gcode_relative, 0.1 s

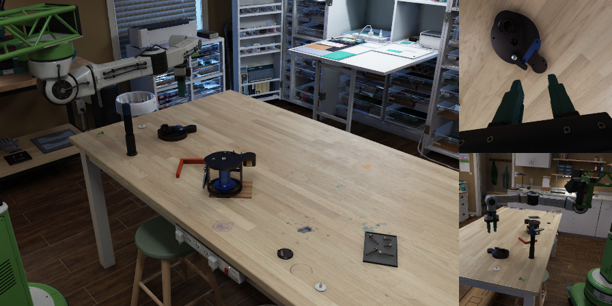R 987 -58 196, 0 -1 -100, 89 45 -1, 38. Base. Camera -739 -1199 896, 79 42 -44, 45 -89 -2

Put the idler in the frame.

M100 (base) 8.1 11.7 0.1
